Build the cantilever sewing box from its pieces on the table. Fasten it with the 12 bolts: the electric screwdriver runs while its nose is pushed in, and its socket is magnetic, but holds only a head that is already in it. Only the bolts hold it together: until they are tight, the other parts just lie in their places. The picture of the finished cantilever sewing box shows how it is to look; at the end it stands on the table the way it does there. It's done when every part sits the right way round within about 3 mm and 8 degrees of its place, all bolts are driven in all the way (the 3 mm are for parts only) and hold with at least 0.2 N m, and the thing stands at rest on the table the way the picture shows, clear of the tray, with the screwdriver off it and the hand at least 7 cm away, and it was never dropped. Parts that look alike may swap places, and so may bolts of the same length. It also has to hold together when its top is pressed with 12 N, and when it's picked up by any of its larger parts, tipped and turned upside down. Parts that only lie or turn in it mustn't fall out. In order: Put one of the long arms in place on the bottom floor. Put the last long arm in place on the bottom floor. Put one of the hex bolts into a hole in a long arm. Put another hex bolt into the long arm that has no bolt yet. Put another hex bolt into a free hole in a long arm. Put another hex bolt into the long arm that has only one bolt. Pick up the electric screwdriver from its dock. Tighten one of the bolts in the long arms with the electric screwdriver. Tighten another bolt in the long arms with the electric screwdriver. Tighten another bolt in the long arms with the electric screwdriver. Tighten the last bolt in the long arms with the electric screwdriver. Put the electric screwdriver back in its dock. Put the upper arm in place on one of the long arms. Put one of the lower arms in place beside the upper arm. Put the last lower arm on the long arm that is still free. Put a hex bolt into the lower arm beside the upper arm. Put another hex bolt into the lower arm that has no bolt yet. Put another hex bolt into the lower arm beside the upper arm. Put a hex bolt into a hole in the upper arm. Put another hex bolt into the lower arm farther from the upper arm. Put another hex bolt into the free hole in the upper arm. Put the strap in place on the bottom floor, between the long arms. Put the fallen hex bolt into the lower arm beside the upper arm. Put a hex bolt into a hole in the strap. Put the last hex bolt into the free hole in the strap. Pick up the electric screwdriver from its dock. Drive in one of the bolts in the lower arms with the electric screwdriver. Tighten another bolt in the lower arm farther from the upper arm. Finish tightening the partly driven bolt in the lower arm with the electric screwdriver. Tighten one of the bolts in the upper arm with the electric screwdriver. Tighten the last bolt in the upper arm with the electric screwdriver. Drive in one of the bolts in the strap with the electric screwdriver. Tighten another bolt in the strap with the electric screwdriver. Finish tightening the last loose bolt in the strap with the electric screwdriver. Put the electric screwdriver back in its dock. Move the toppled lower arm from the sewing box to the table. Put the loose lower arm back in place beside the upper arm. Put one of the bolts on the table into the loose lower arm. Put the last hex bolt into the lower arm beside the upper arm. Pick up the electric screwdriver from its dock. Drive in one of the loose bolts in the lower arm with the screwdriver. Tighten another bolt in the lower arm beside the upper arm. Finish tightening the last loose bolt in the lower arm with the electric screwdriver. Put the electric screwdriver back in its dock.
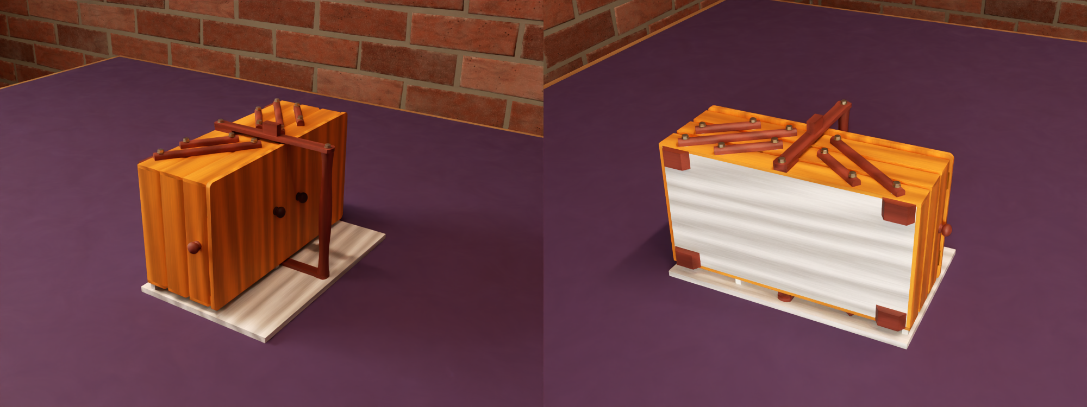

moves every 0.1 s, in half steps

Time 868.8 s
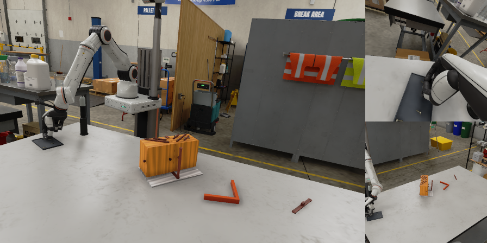C517 R323621514491596474430512571000t524558655i526576657m509562602r486557591l470556582e378478573

R499498498
hold
hold
hold
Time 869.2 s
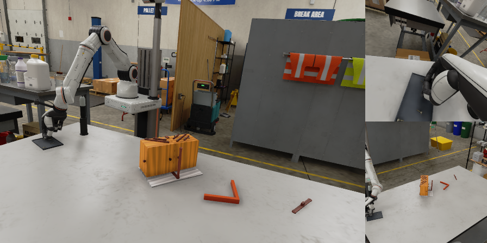C517 R323621514491596474430512571000t524558655i526576657m509562602r486557591l470556582e378478573

hold
hold
Rt500501500i500500499
Rt500498500i500502500m500500502r500500501l500500501
Rt500496500i499504500m500500503r500500502l500500502
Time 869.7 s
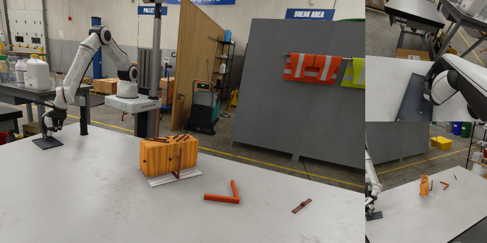C517 R323621514491596474430512571000t524557655i526577657m509562603r486557591l470556582e378478573

Rt500495500r500500503
Rt500497500r500500502l500499502
Ri500501500
R507492504505502505500i500501500
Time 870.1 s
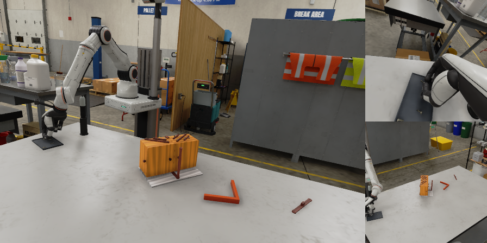C517 R323621514491596474430512571000t524553655i526580657m509562605r486557594l470555584e378478573

R514484508513504512500
R518484511513504512500
R518492517509502506500
R512498516
